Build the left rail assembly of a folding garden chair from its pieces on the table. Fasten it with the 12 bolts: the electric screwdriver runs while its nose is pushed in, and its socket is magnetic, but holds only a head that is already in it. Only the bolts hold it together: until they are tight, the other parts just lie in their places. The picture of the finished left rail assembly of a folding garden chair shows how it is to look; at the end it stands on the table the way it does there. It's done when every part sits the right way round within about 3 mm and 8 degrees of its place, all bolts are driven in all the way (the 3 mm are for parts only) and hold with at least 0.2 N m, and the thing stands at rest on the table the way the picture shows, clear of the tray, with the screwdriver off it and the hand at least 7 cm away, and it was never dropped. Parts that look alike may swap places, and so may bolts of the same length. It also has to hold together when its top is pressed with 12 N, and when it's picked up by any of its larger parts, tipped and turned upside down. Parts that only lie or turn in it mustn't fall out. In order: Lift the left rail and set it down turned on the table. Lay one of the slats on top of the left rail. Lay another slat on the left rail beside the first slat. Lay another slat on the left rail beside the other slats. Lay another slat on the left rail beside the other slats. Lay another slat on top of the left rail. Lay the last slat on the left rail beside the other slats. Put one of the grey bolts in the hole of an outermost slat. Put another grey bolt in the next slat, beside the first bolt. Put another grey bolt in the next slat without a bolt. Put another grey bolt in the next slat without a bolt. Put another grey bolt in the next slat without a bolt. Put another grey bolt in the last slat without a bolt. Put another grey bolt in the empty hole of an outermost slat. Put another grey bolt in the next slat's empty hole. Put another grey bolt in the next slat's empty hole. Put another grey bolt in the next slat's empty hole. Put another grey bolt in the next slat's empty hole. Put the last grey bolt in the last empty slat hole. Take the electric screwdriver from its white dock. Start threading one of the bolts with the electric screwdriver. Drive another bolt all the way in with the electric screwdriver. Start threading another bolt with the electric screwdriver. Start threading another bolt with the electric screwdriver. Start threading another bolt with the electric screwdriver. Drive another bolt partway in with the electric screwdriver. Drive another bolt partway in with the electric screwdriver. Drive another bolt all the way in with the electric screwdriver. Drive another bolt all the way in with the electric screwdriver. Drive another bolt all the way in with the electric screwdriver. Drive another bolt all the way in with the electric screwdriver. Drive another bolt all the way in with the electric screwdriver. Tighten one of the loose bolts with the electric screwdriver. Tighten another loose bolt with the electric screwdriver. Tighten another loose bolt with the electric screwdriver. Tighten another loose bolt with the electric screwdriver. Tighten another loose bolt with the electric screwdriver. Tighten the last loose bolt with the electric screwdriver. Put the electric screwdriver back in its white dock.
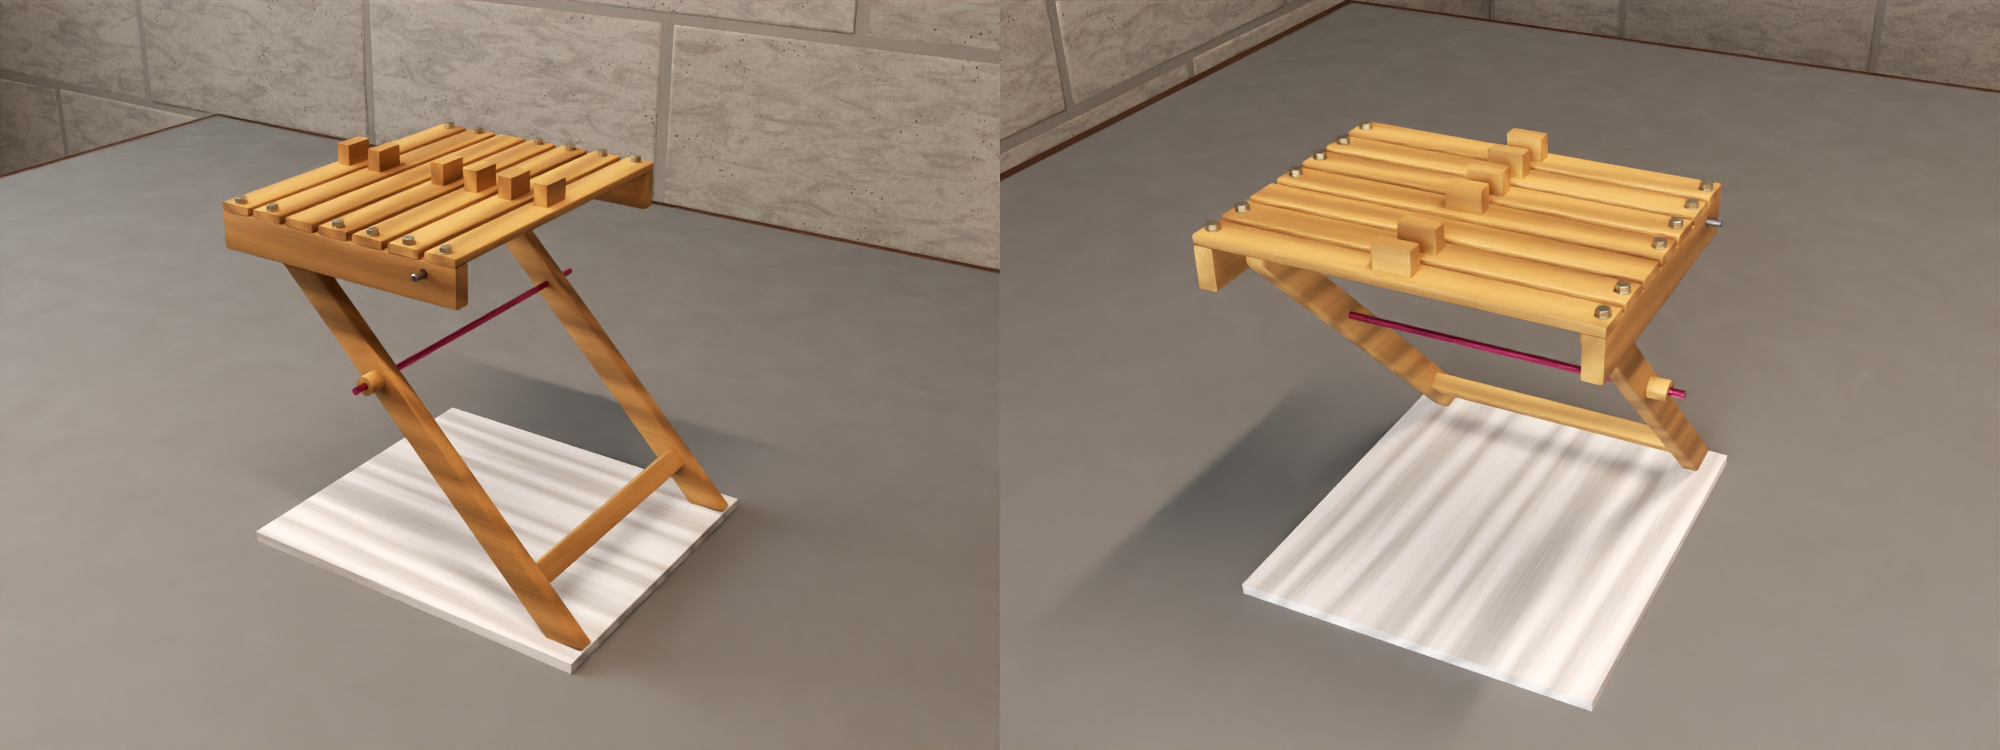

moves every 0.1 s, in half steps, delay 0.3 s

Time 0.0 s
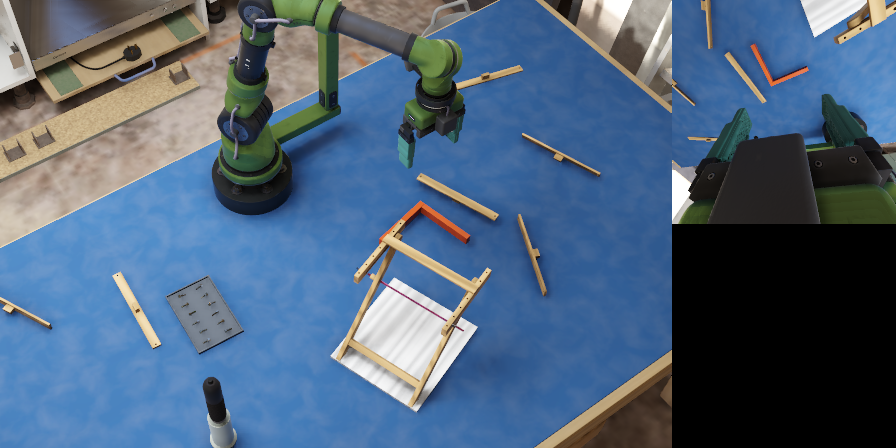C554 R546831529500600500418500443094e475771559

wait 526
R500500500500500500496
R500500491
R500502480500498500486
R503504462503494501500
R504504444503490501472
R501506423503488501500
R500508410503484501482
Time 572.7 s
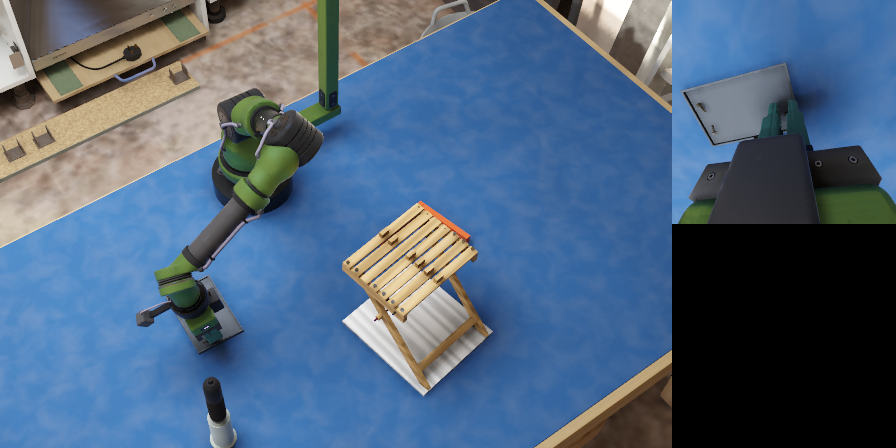C554 R446896471518598509546500411012e487800509

R500512500500496500500e512518493
R499508503500496500497
R499502503500490500505
R499500503500486500500
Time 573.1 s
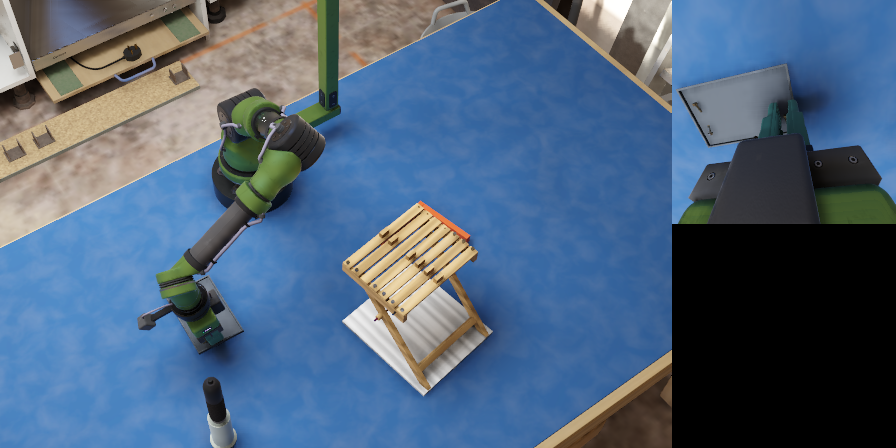C554 R446898471517598510549500413012e488801509

R497500503500486500500
R495500504500486500500
R495500504500484500500
R499500503500488500500
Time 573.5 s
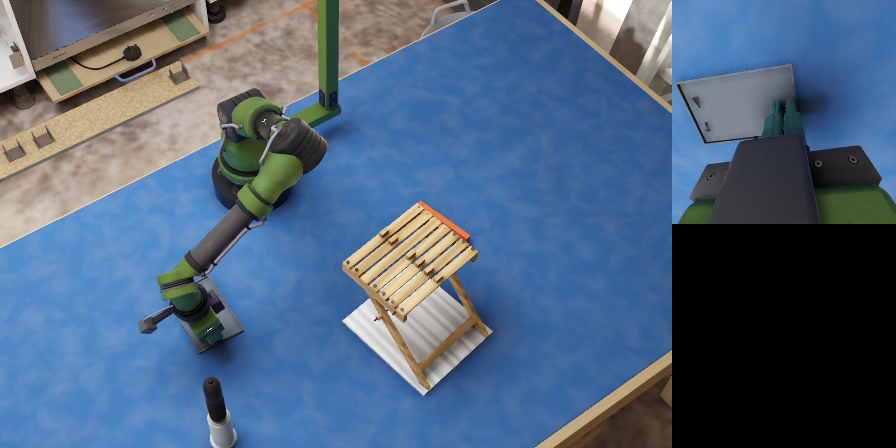C554 R446899471517598511556500417007e489803508

R501500502500494500500
R500502500
hold
R500504500
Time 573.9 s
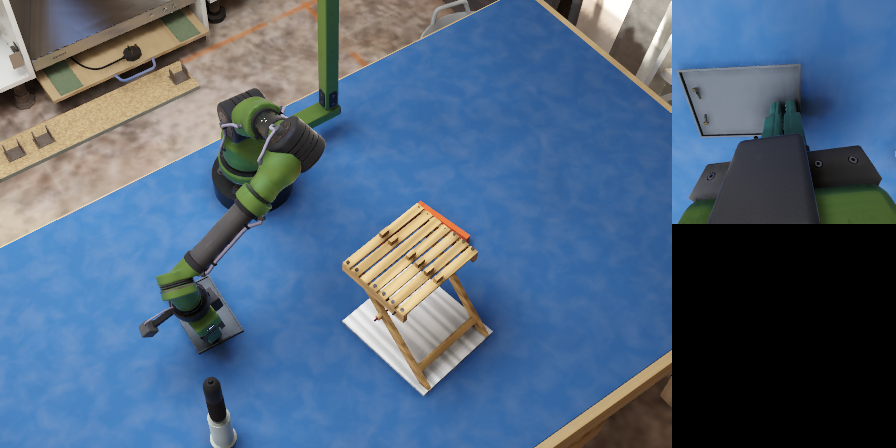C554 R445899472515598512563500423007e488802508

R500504500
hold
hold
hold
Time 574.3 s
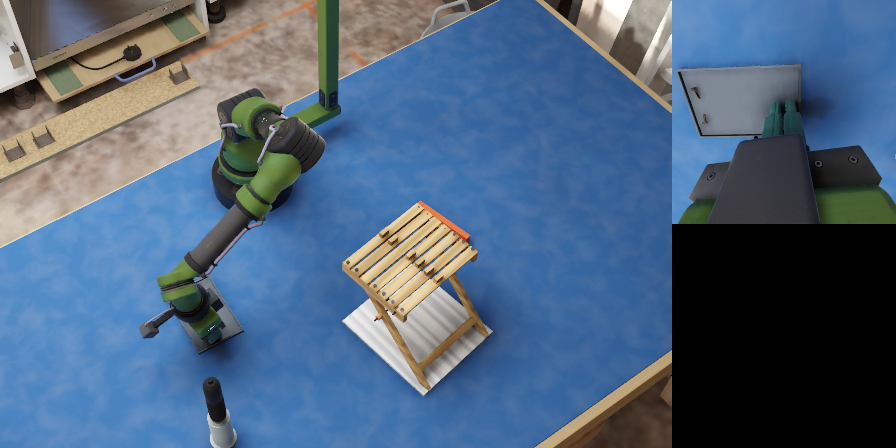C554 R445899472515598513564500423007e488802508

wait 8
R500502500
R498502501500498500500
R498504501500496500500
hold
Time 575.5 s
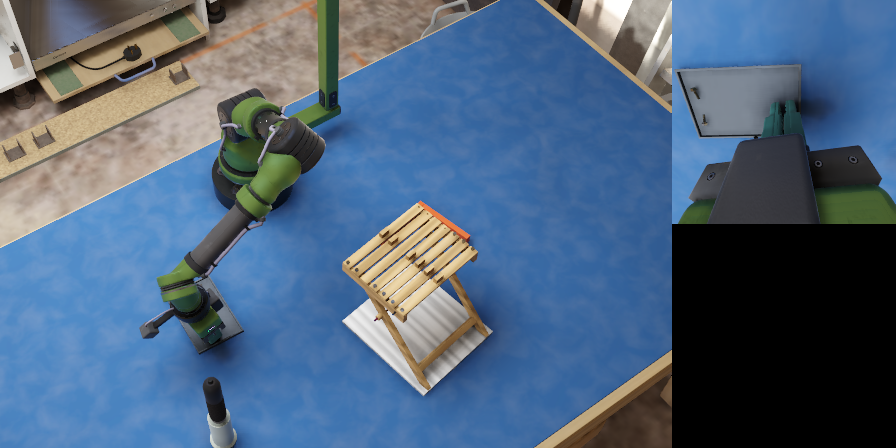C554 R445899472515598513564500423007e488802508

R500504500500498500500
R500504500500498500493
hold
hold
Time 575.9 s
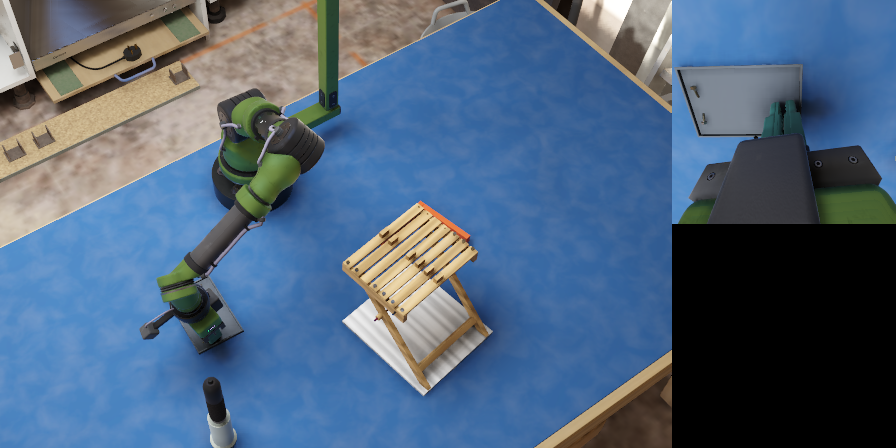C554 R445899472515598513565500424007e488802508

hold
hold
hold
hold
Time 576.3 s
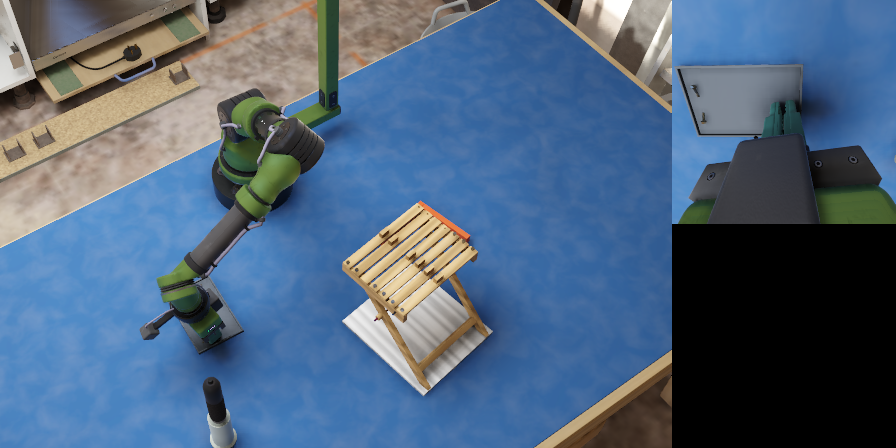C554 R445899472515598513565500424007e488802508

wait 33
R500502500
R500494500
R503482501
R514462503503490501500
R530446504506478499500
R555454506513460499500
R574472509517444499500
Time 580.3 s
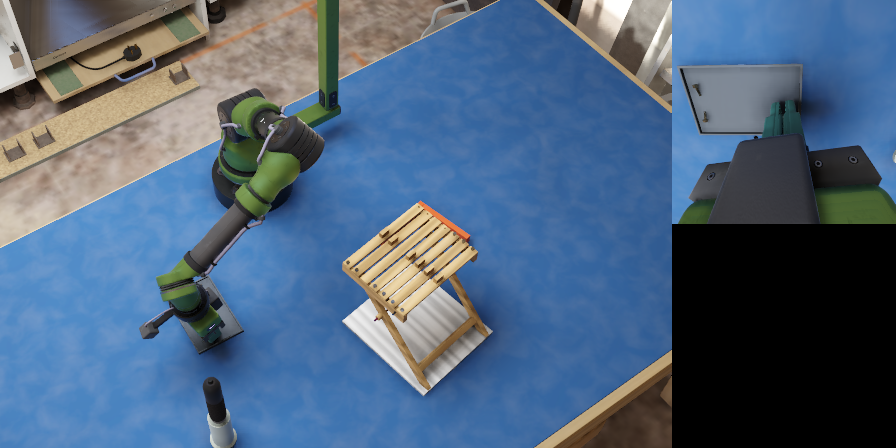C554 R445898472515598513566500424006e488801508

R576482515519434503500
R566480517519434505500
R553476521520434506500
R536470523521436508500
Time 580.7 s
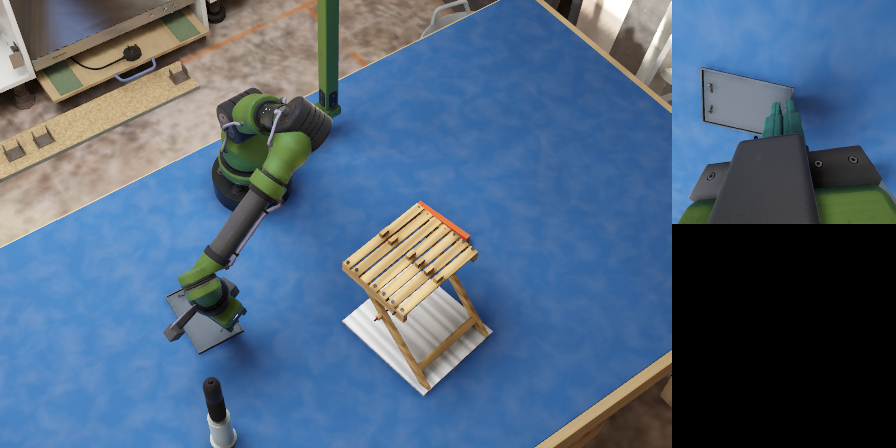C554 R456889474510597524584505446006e492797515

R507460532524438511500
R479450542529444516500
R455444557534452518500
R442440571540458517500
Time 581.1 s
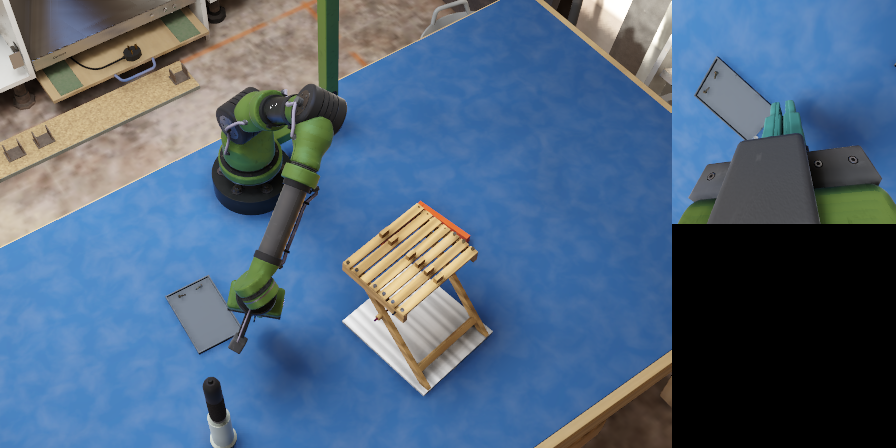C554 R468884478489592538599514493006e498795521

R449440583545460513500
R467442591548458510500
R491448585545454509500
R510452572543448508500
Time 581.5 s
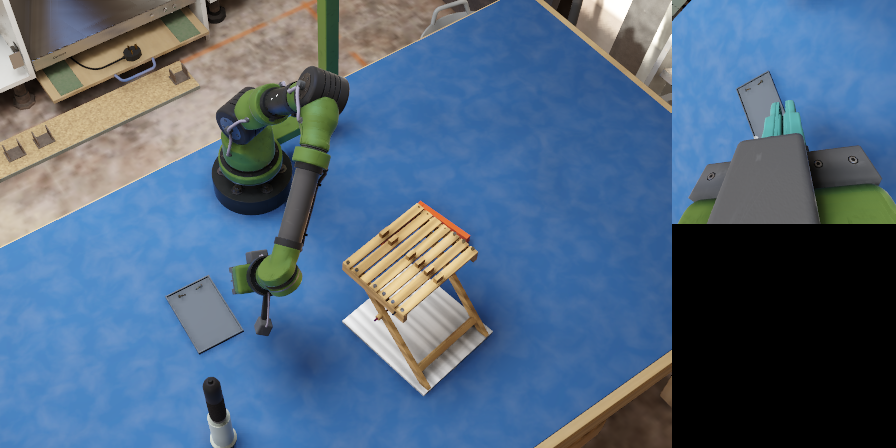C554 R460872490463578550591521535006e498790528

R525456557538444507500
R535458541534440509500
R542462525528438510500
R548466514522436510500
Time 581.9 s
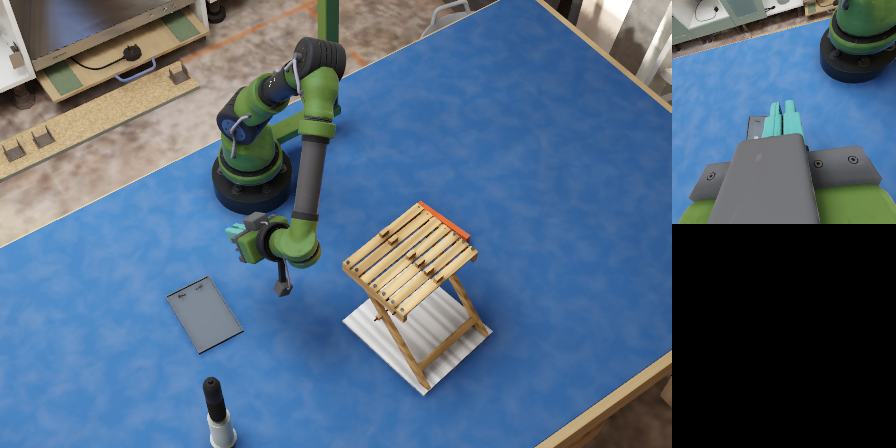C554 R457860507439558554571510569006e497783540

R557468506514434511500
R564468501510434513500e478484540
R574468494506434513500e473486523
R582470488501434513500e480490513
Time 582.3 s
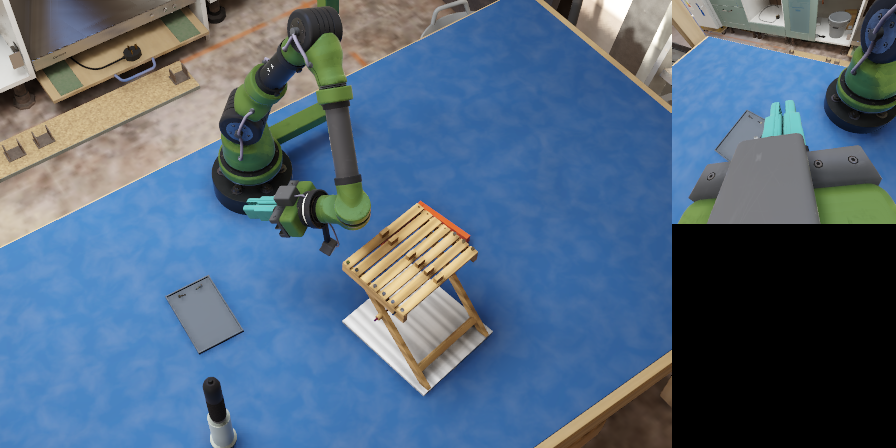C554 R465852513415544530532496595006e495778554

R592472486497434512500e491496510
R602472484494436511500
R608474481491440510500e515506509
R612476482490442511500e520510502
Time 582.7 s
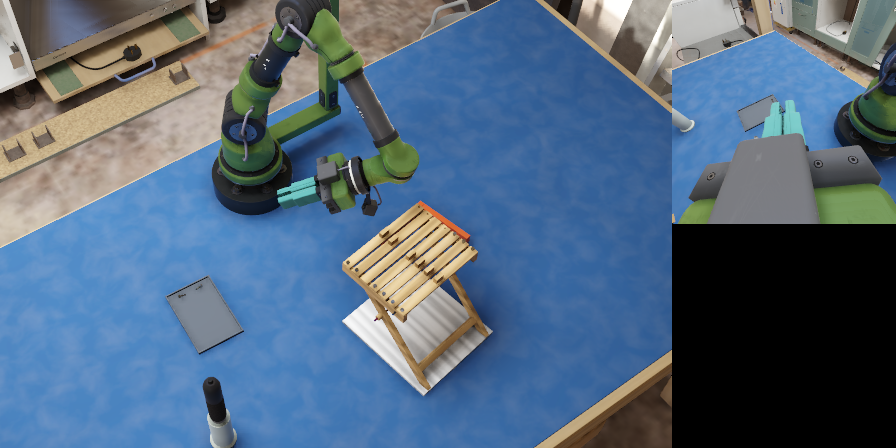C554 R481845512407535486483493598006e490775560

R613478479487448510500
R616482480486452508500e536518502
R615488478484456509500
R613492475484460509500
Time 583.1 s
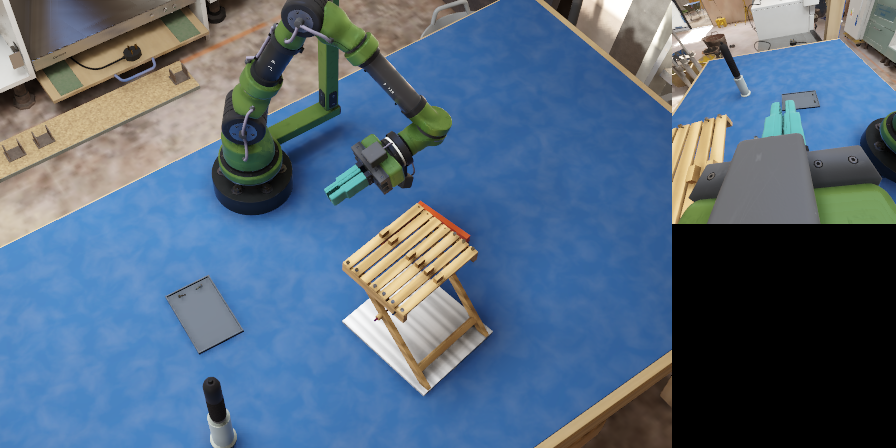C554 R504839509421525444441495581006e493776562

R616494471484464509500
R614496470482466508500e552538490
R599506472483470507500
R581518476485476506500
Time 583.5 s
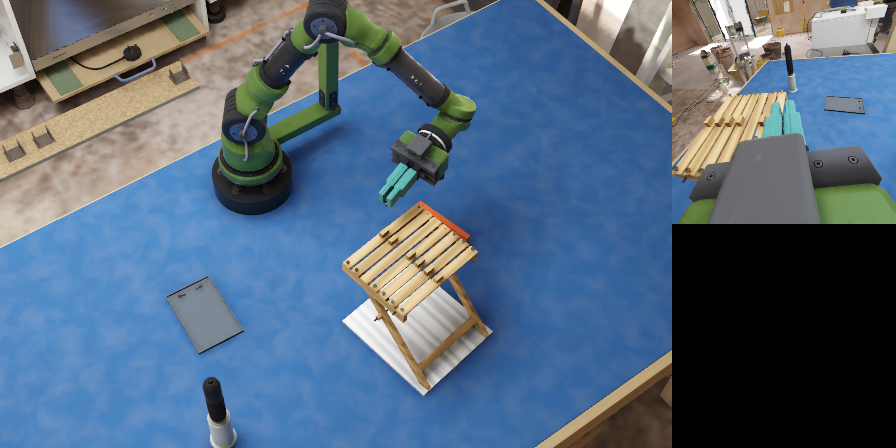C554 R529836504442513419419498558006e502781563

R550526485491484504500
R521528493
R503520497
hold
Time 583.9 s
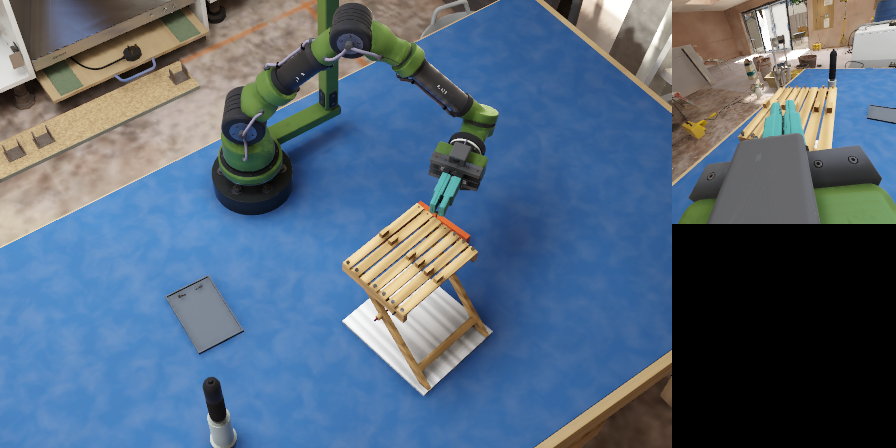C554 R550837499460500408408499540006e513790562

hold
hold
hold
hold
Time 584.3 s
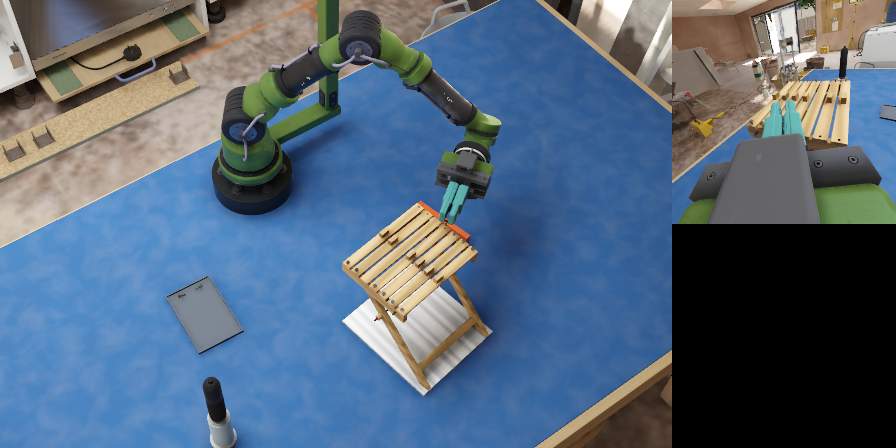C554 R553841498463499407407499537006e516792562

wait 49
R500504500
R502508499
R501508502
R501506502
hold
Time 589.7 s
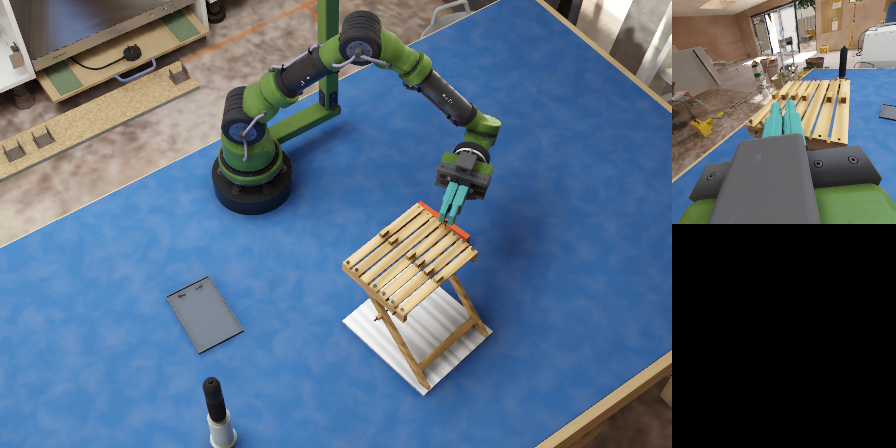C554 R553842498463499407407499537006e516792561

R500502500
R500502500
hold
R500502500
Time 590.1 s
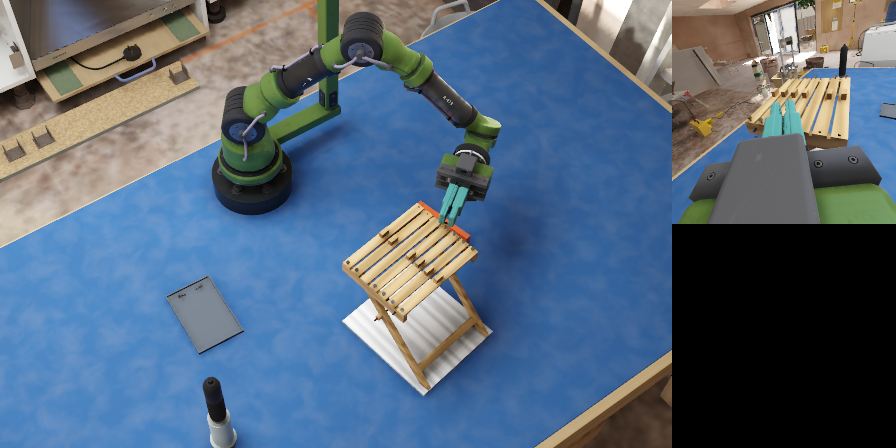C554 R553843498463499407407499537006e516793561

hold
R500502500
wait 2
R499500498
R499502498
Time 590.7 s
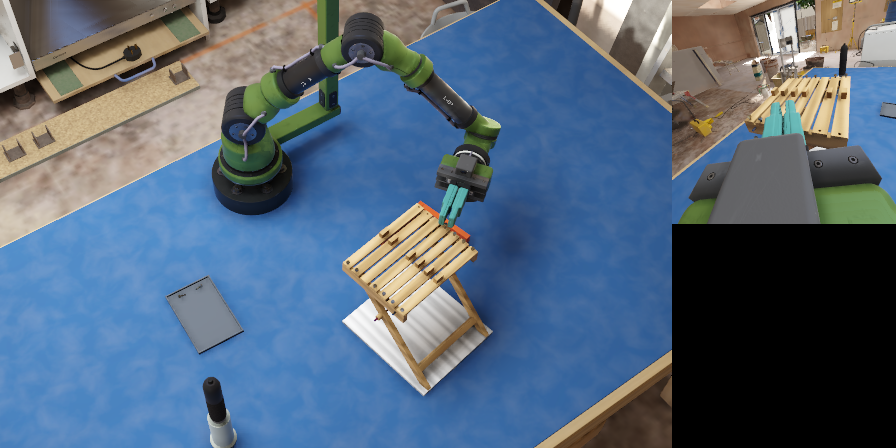C554 R553844498463499407407499537006e517793561

hold
hold
hold
hold
hold
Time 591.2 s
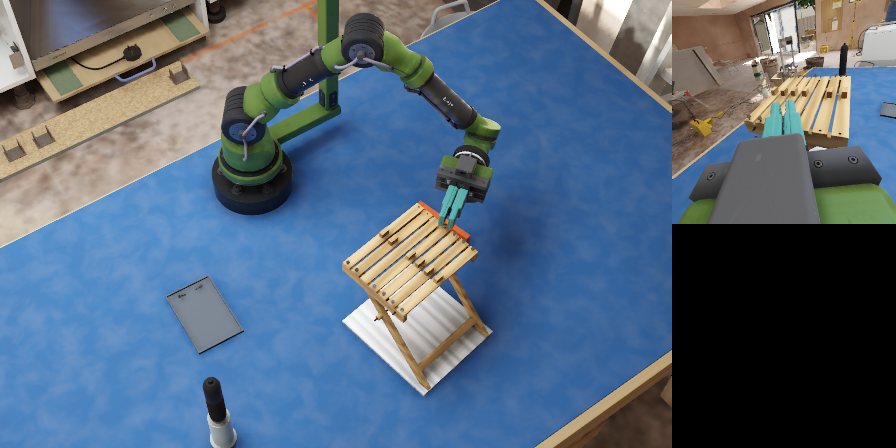C554 R553844498463499407407499537006e517794561

hold
hold
hold
R500502500
